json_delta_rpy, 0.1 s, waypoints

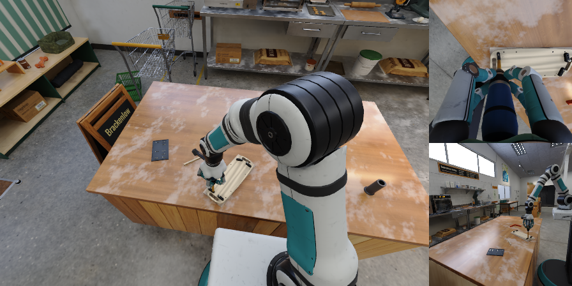R 402 260 154, 2 -1 -100, 8 -100 1, 28, tips 0 -26 145, 22 -7 146, 12 16 146, -11 16 145, -23 -7 145. Base. Camera 16 199 900, 62 9 -78, 15 -99 0

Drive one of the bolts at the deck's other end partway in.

{"arm": {"position": {"x": -0.2, "y": -0.1, "z": -1.7}, "rotation": {"roll": 0.3, "pitch": 0.5, "yaw": 0.0}, "grip": 0.08, "thumb": {"thumb_x": 2.0, "thumb_y": 29.0, "thumb_z": -19.0}, "index": {"index_x": -41.1, "index_y": 11.0, "index_z": -35.1}, "middle": {"middle_x": -20.0, "middle_y": -30.0, "middle_z": -25.1}, "ring": {"ring_x": 22.9, "ring_y": -32.6, "ring_z": -32.9}, "little": {"little_x": 34.0, "little_y": 9.0, "little_z": -24.9}}, "base": {"forward": 0.2, "left": -0.7, "turn_left": 0.0}}
